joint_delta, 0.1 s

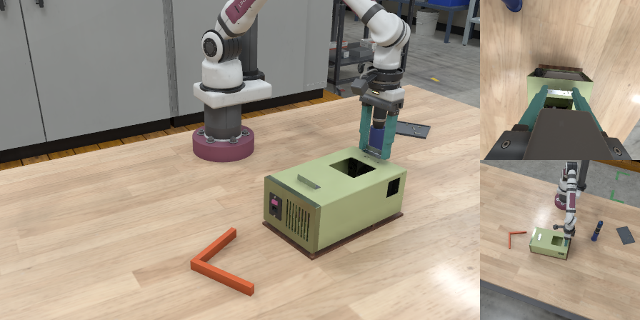R joints -19 36 89 -18 65 -95, 424 141 140, 0 -1 -100, 99 11 0, 49. Camera 1120 -579 583, -78 44 -44, 49 87 0

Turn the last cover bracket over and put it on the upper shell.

R497506501495494508492
